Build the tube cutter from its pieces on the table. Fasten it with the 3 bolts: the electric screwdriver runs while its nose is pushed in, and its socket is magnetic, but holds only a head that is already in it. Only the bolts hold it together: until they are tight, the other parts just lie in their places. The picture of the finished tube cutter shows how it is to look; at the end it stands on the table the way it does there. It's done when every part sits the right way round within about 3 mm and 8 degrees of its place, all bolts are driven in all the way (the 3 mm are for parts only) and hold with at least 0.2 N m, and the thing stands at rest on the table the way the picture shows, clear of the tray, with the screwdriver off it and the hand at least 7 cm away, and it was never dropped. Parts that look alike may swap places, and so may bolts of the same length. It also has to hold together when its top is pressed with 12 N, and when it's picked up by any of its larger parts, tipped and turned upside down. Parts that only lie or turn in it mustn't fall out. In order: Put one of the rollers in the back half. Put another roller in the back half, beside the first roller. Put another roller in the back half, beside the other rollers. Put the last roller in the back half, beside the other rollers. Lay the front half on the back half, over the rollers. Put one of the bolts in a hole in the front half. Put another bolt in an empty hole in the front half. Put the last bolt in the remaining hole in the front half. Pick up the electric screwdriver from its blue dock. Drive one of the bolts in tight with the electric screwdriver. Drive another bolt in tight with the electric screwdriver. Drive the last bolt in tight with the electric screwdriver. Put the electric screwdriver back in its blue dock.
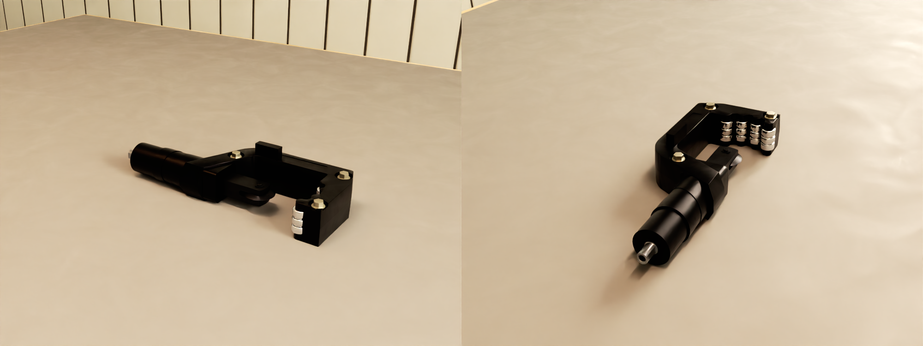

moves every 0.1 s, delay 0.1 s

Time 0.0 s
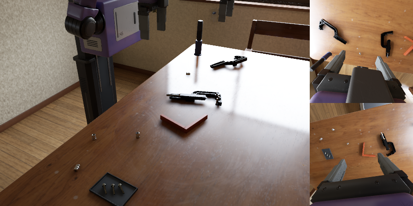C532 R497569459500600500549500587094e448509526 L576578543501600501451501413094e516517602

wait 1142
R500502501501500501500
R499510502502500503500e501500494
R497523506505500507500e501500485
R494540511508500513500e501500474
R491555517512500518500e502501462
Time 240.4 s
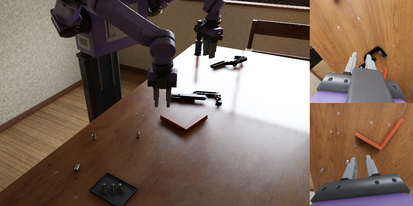C532 R503628443500600500599500489030e435537473 L559616526500600501550501413030e555539608

R450522471500505500500
R458527476
R466529481500503500500
R475529486
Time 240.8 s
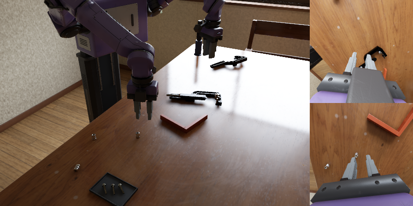C532 R488635434501600500599500485030e424537469 L558616526500600501550500413030e555539608

R483528490
R490524494
R495519496e501511494
R498512498
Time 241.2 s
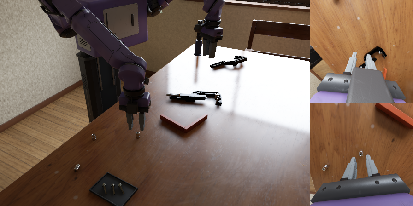C532 R482643431501600500599500484030e422541466 L559616526500600501550500413030e555539608

hold
hold
hold
hold
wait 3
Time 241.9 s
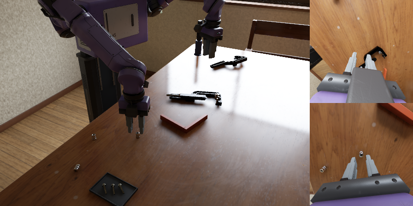C532 R482645430500600500599500484030e422542465 L559616526500600501550500413030e555539608

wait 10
R500501501
R500503501
R500507501
R501512500
R501515500
R501514500
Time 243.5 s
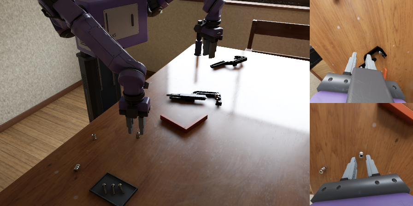C532 R482647431500600500599500483030e423543465 L559616526500600501550500413030e555539608

R501511500
hold
R501503500500500501500
hold
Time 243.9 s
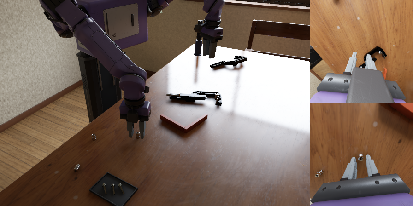C532 R483651431500600500599500483030e424545464 L559616526500600501550500413030e555539608

hold
R500500500500500500500
R500500500500500500470
hold
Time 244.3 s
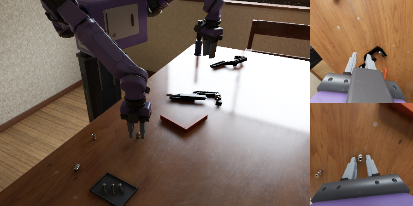C532 R483651431500600500599501483030e425545464 L559616526500600501550500413030e555539608

hold
hold
hold
hold
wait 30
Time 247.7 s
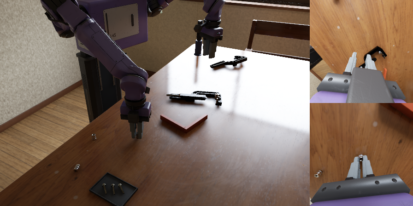C532 R483651431500600500599500483013e425545464 L559616526500600501550500413030e555539608

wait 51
R500498501500500499500 L499500499499501501500
R500495501501500499500 L497500497498503503500
R501489503502500496500 L493501493495506507500
R504482505505499491500 L487502487491510513500
R508474511508498485500 L482504481487514518500
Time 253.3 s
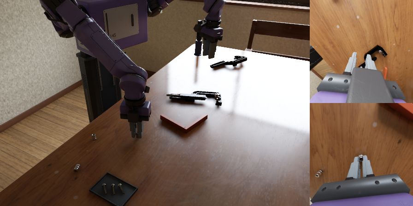C532 R483650431501600501599499483013e424545464 L558616526498600499547500412030e556540608

R512469518512497478500e449503490 L477505475483518523500
R517466526515497472500 L474504471479521525500
R522468533518496468500 L473503469476522526500e517543503
R526471539519496465500 L473503469473521526500
